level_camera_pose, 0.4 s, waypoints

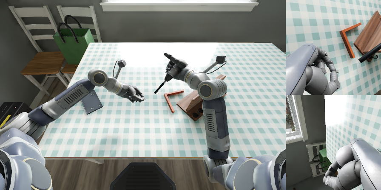R 108 321 455, -76 -29 58, 22 72 65, 0, tips 16 21 124, 21 27 114, 6 41 75, -10 38 74, -22 37 73. L 8 475 319, 76 39 -52, -18 -64 -75, 0, tips 18 -38 106, 19 -51 108, 6 -44 66, -10 -41 59, -21 -40 54. Base. Head 0 53. Camera 596, 0 80 60, 100 0 0
R527580364424471558522572565000t500500500i500500500m500500500r500500500l500500500 L502619330576539448482436425000t500500500i500500500m500500500r500500500l500500500 B500500500 E500500

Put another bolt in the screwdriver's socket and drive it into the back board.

R527580364423472558522573565000t509526492i504485487m500500496r500502492l501503487 L512614331587531463493433426000t501497498i500502499
